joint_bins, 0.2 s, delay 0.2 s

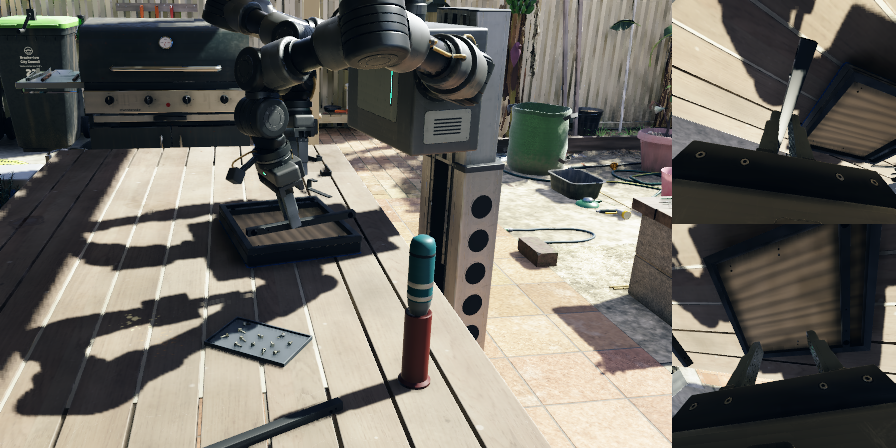R joints 108 -1 -97 127 -66 1 40, 341 34 156, 5 20 -98, -2 -98 -20, 62. L joints 112 38 -121 110 -72 26 -17, 439 285 131, -28 -4 -96, 8 -100 2, 14. Torso joints 659. Base. Camera 804 1387 543, -36 -87 -34, -93 38 2

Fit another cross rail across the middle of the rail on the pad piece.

127 134 134 126 133 121 140 143 124 139 145 129 131 141 197 1 128 128 128 128
